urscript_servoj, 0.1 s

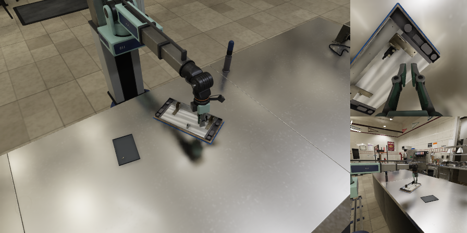R joints -1 88 147 148 0 -82 -73, 829 14 814, 11 0 -99, 95 -28 10, 11. Torso joints 580. Base. Camera 1359 -471 1647, -56 36 -74, 55 84 -1
servoj([-0.0176, 1.5314, 0.147, 0.148, 0.0015, -1.4265, -1.2671])
rq_move(225)
set_torso([0.580])
set_base([0.000, 0.000, 0.0000])

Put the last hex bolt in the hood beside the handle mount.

servoj([0.0033, 1.5367, 0.138, 0.138, -0.1801, -1.3839, -1.3040])
